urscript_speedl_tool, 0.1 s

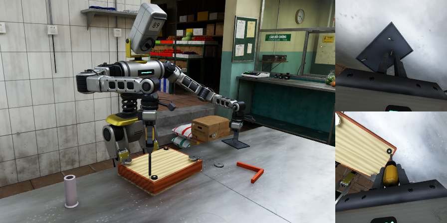R -61 358 968, 1 100 0, -1 0 -100, 31. L 420 555 1500, 0 100 0, -44 0 -90, 18. Base. Camera 587, 0 25 97, 100 -2 0

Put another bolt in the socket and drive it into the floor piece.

speedl(in_tool([0.000, 0.002, 0.008, 0.00, 0.00, 0.00]), a=5) # right
rq_move(255) # right
speedl(in_tool([0.000, 0.000, 0.000, 0.00, 0.00, 0.00]), a=5) # left
rq_move(214) # left
set_base([0.000, 0.000, 0.00])
